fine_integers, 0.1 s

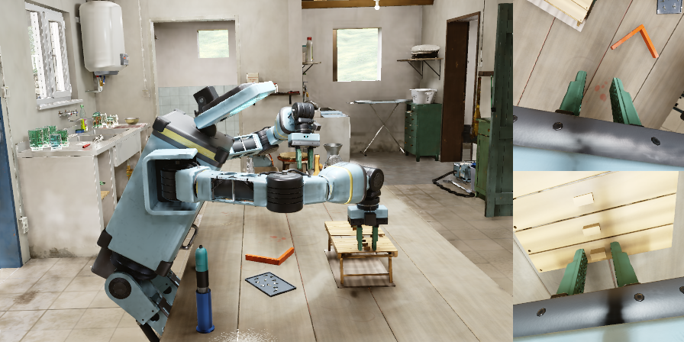R 621 -224 890, 0 -1 -100, 100 1 0, 32. L 468 165 1062, 0 -34 -94, -96 -28 10, 32. Base. Camera 320 -1632 1416, -2 98 -20, 100 1 -3
62146,-22436,88953,22088,22266,-76,3180,46843,16505,106238,22944,-16915,2946,3180,0,0,0

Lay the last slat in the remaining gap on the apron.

62147,-22434,89353,22088,22254,-104,3180,46841,16506,106238,22944,-16914,2945,3180,-5,20,2
